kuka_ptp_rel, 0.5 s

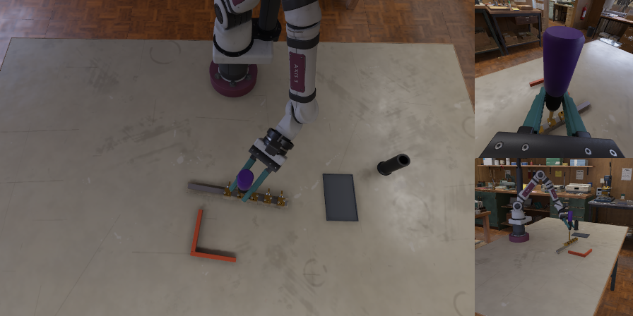R joints -28 32 123 -112 63 -46, 452 22 168, 66 -55 -50, -64 -77 0, 29. Camera 559 9 781, -30 1 -95, -1 100 1

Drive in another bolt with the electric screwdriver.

PTP_REL {A1 -1.53, A2 0.38, A3 0.83, A4 0.28, A5 0.90, A6 1.13}
GRIP(0.0)
